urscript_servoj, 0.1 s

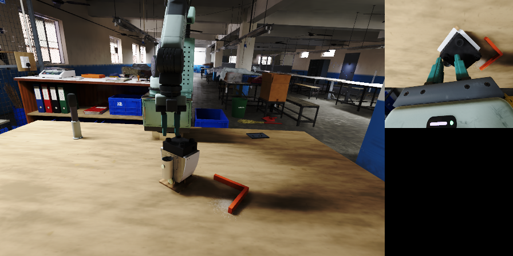R joints -24 38 -17 107 18 37 -16, 463 59 190, 1 0 -100, -20 98 0, 29. Camera 1076 125 413, -95 1 -32, 0 100 4
servoj([-0.4170, 0.6577, -0.3011, 1.8692, 0.3118, 0.6502, -0.2720])
rq_move(176)

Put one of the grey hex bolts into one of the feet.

servoj([-0.4527, 0.6198, -0.2772, 1.8666, 0.2896, 0.6599, -0.2901])
